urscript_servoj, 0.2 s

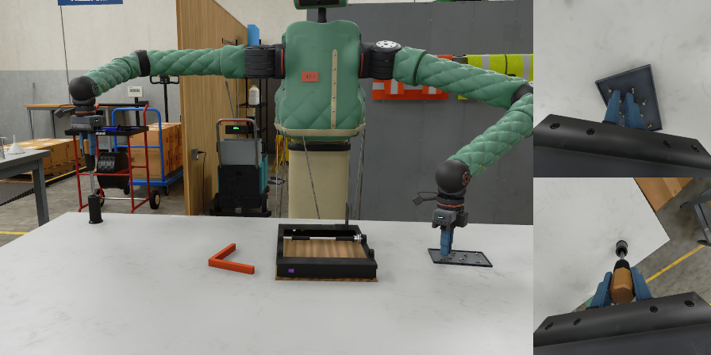R joints 85 103 -97 106 -92 78 -150, 481 -792 253, 0 1 -100, -45 -89 -1, 31. L joints 66 56 -94 102 71 -69 -76, 706 337 27, 0 0 -100, -81 59 0, 10. Torso joints 776. Camera 1870 -38 475, -97 -10 -21, -10 99 0
servoj([1.4886, 1.8010, -1.6952, 1.8485, -1.6063, 1.3619, -2.6224]) # right
rq_move(183) # right
servoj([1.1468, 0.9770, -1.6421, 1.7734, 1.2381, -1.2086, -1.3247]) # left
rq_move(233) # left
set_torso([0.776])

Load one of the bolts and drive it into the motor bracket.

servoj([1.4891, 1.8014, -1.6941, 1.8490, -1.6061, 1.3634, -2.6222]) # right
rq_move(207) # right
servoj([1.1415, 0.9757, -1.6430, 1.7680, 1.2352, -1.2027, -1.3272]) # left
rq_move(232) # left
